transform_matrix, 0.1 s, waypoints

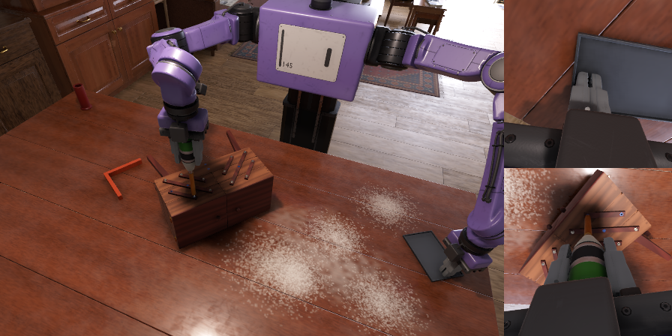R 608 -147 295, 1 0 -100, 26 -96 1, 37. L 465 532 15, 1 -2 -100, -85 -53 0, 3. Base. Camera 1066 182 785, -68 -25 -69, -38 93 3
right matrix: 0.965 0.263 0.011 0.608 0.263 -0.965 -0.003 -0.147 0.010 0.006 -1.000 0.295; gripper: 0.037
left matrix: 0.531 -0.847 0.010 0.465 -0.847 -0.531 -0.022 0.532 0.024 0.004 -1.000 0.015; gripper: 0.003
base: 0.000 0.000 0.000

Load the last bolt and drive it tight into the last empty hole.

right matrix: 0.966 0.257 0.002 0.608 0.257 -0.966 -0.002 -0.146 0.001 0.002 -1.000 0.291; gripper: 0.027
left matrix: 0.535 -0.845 0.012 0.465 -0.845 -0.535 -0.022 0.532 0.025 0.002 -1.000 0.016; gripper: 0.006
base: 0.000 0.000 -0.001
